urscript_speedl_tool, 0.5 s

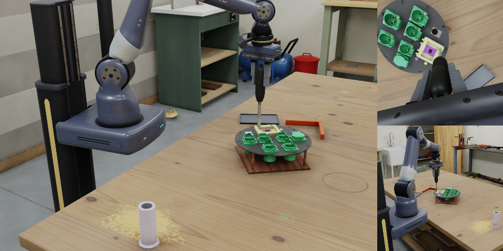R 221 423 1409, 1 100 0, -79 0 61, 31. Base. Camera 652, -1 38 93, 100 2 0

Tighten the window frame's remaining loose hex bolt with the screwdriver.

speedl(in_tool([0.000, 0.001, 0.010, 0.00, 0.00, 0.00]), a=5)
rq_move(255)
set_base([0.000, 0.000, 0.000])
